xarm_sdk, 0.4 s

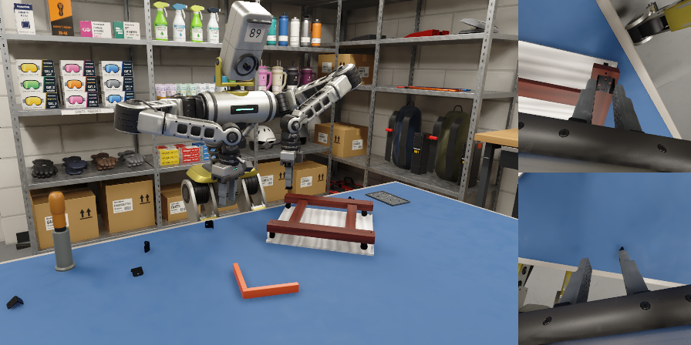R 340 -194 102, -9 -2 -100, 42 -91 -2, 37. L 297 78 106, 0 0 -100, -69 73 0, 23. Base. Camera 1376 -726 507, -82 51 -26, 53 85 1
right.set_servo_cartesian([340.4, -193.7, 102.0, -179.1, 5.1, 24.9])
right.set_gripper_position(286)
left.set_servo_cartesian([296.9, 77.8, 106.3, 179.9, 0.0, -136.7])
left.set_gripper_position(178)
base.move(0.0, 0.0, 0.0)

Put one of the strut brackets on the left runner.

right.set_servo_cartesian([323.6, -220.3, 70.9, -179.9, -0.3, 59.9])
left.set_servo_cartesian([297.1, 77.7, 106.8, 179.9, 0.0, -136.7])
left.set_gripper_position(158)
